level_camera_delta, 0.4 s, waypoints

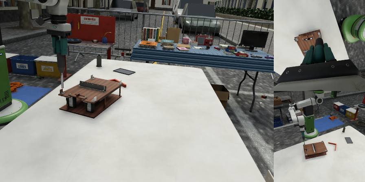R -327 224 1002, 0 100 0, -91 0 42, 32. Base. Camera 1266, 2 36 93, 100 -7 0

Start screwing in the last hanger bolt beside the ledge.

R499499494500500500468
